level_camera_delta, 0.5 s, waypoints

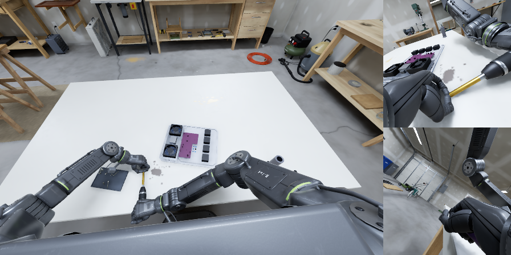R -236 686 29, -62 75 -24, -76 -65 -8, 0, tips 30 55 85, 17 32 58, 4 29 59, -7 24 58, -17 23 57. L -243 697 225, 13 92 -36, -94 0 -34, 0, tips 15 -34 89, 16 -45 91, 6 -37 55, -9 -35 49, -18 -34 44. Base. Head -6 54. Camera 1454, 0 81 59, 100 0 0

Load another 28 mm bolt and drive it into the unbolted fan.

R501499497498499500500t498502499i499506488m500508484r498511486l499512480 L500504497500500500500t500498500i501505498r500500500l500500500 B500500500 E500500
